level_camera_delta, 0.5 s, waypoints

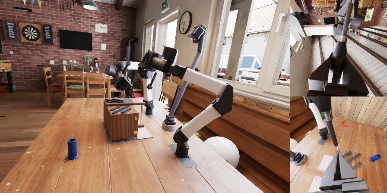R -78 167 916, 46 47 -75, -74 -26 -62, 1. L -16 43 899, -59 -17 79, -74 -27 -61, 34. Camera 483, 2 24 97, 100 -7 0

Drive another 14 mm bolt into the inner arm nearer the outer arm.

R501498500499499499499 L494505502499500499489
